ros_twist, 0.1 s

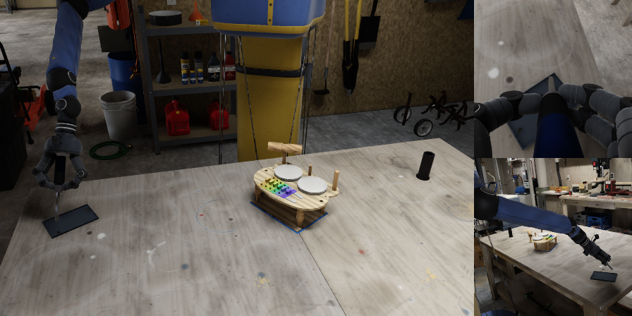R 849 -460 117, 62 14 -77, 28 -96 6, 13, tips 0 -21 157, 15 15 159, -15 15 159. Base. Camera 1640 344 793, -83 -24 -50, -28 96 0

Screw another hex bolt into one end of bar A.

twist: {linear: {x: 0.073, y: -0.004, z: 0.037}, angular: {x: -0.36, y: 0.71, z: 0.65}}
gripper: {position: 0.001}
thumb: {thumb_x: 0.000, thumb_y: 0.000, thumb_z: 0.000}
index: {index_x: 0.000, index_y: 0.000, index_z: 0.000}
middle: {middle_x: 0.000, middle_y: 0.000, middle_z: 0.000}
cmd_vel: {linear: {x: 0.000, y: 0.000}, angular: {z: 0.00}}
